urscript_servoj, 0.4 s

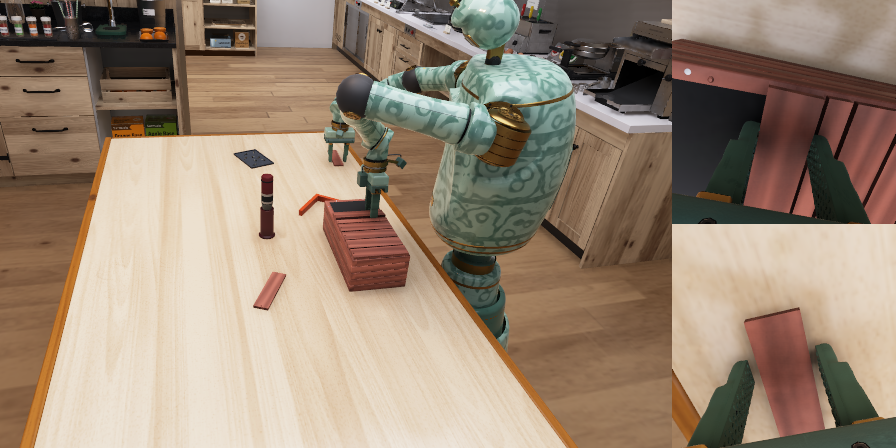R joints 70 61 -92 58 -108 72 -131, 477 -543 776, 1 0 -100, 95 31 0, 47. L joints 110 2 -126 115 -107 68 -71, 318 25 876, -4 11 -99, -35 93 11, 37. Torso joints 326. Base. Camera 312 1309 1575, 7 -86 -51, -99 -12 7
servoj([1.2221, 1.0568, -1.5984, 1.0096, -1.8771, 1.2533, -2.2938]) # right
rq_move(146) # right
servoj([1.9206, 0.0384, -2.1906, 2.0071, -1.8621, 1.1943, -1.2405]) # left
rq_move(170) # left
set_torso([0.326])
set_base([0.000, 0.000, 0.0000])

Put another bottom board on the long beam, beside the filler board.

servoj([1.2207, 1.0528, -1.5979, 1.0018, -1.8741, 1.2544, -2.2998]) # right
rq_move(159) # right
servoj([1.9201, 0.0373, -2.1907, 2.0058, -1.8624, 1.1944, -1.2403]) # left
rq_move(135) # left
